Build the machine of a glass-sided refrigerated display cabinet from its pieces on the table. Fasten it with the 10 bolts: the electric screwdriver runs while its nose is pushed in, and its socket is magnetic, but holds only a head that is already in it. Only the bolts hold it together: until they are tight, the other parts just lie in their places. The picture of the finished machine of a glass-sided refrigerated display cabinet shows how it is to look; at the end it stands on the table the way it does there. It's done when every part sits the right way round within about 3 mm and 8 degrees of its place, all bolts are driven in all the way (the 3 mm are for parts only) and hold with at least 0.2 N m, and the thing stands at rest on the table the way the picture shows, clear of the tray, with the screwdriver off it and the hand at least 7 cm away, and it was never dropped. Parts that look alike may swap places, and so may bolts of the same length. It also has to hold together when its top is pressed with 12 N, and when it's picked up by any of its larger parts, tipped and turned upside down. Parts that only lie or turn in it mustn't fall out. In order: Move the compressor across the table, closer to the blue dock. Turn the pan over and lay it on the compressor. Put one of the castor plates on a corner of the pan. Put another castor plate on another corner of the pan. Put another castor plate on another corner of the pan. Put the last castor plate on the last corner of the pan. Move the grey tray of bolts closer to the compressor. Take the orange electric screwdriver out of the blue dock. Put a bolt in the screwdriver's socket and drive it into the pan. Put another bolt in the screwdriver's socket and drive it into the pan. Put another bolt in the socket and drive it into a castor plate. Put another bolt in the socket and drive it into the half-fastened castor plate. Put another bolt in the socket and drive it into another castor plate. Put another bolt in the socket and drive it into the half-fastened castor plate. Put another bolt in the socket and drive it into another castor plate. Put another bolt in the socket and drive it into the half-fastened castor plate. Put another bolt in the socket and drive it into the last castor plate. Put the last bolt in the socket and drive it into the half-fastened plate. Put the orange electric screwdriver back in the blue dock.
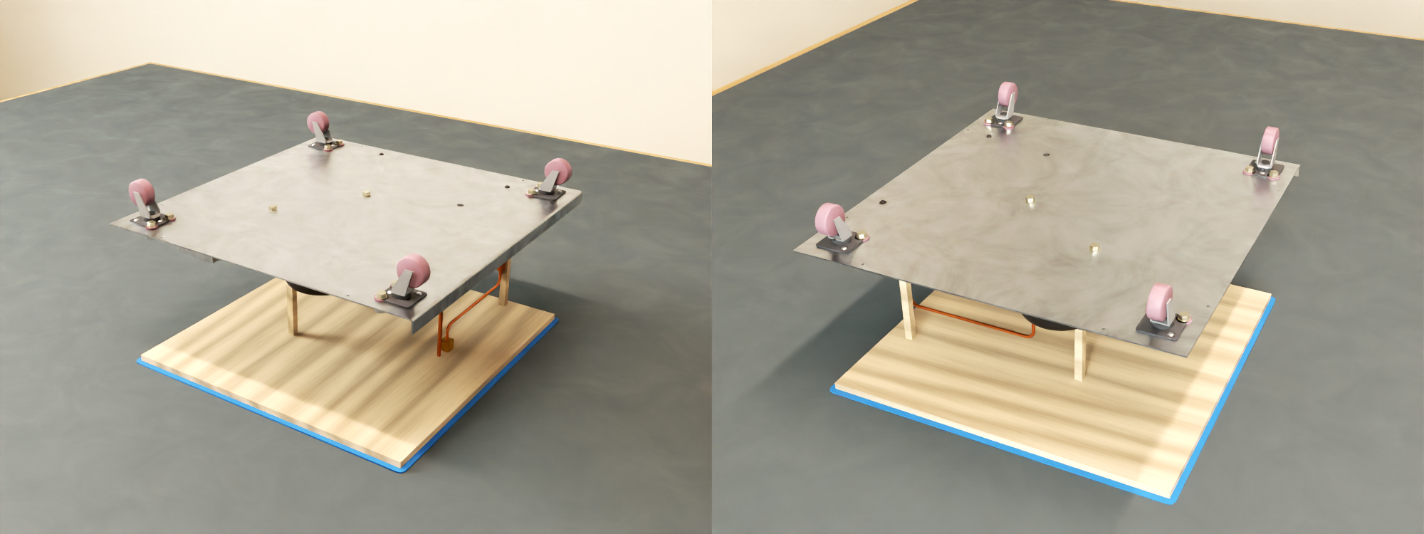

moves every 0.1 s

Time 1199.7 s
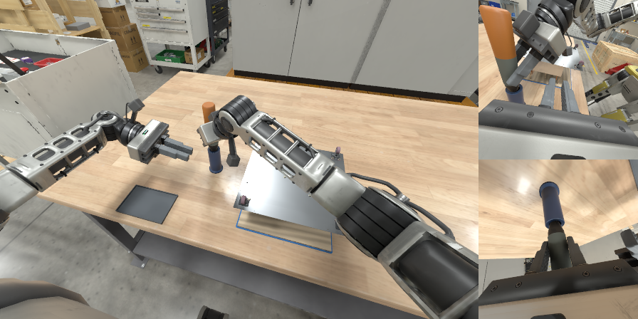C546 R478591366463574557416499446034e549562285 L468583341594525477476500403013e393565285 E516546

R500504499
R500504500
R500499500
hold
hold
hold
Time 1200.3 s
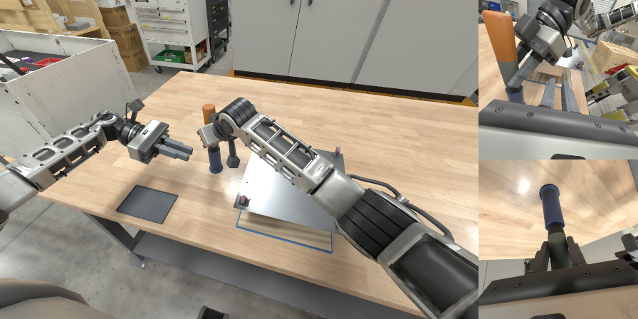C546 R478591366463574556416499446034e549563284 L468583341594525477476501403013e393565286 E516546

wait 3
R500499501501500500514
R500499501501500500504
R500500500500500500509
hold
hold
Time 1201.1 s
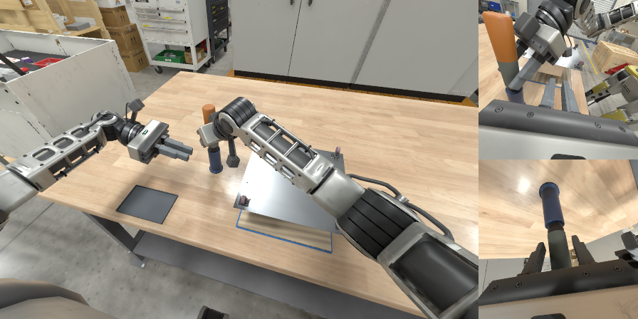C546 R478591366463573557416499446052e549563284 L468583341594525477476501403013e393565286 E516546

hold
R501501500500500500505
R503500497
R505500492500500500509
R509499487
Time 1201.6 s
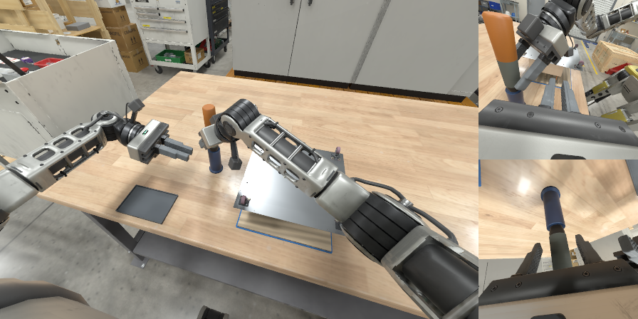C546 R480591364463573557416500446066e550564284 L468583341594525477476501403013e393565286 E516546

R511497483
R514494479
R515491477
R514489479
R511488483500500500509
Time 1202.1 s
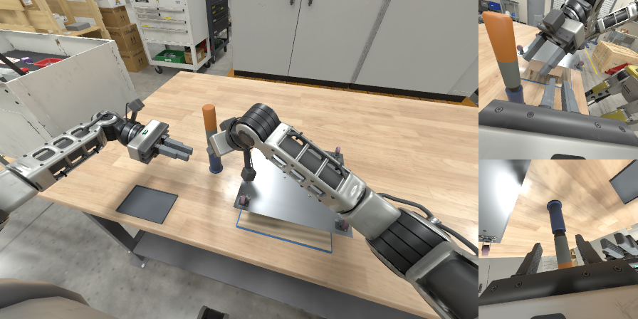C546 R487586353463573557416500446066e561569280 L468583341594525477476501403013e393565286 E516546

R508490488
R506493492
R503496496
hold
hold
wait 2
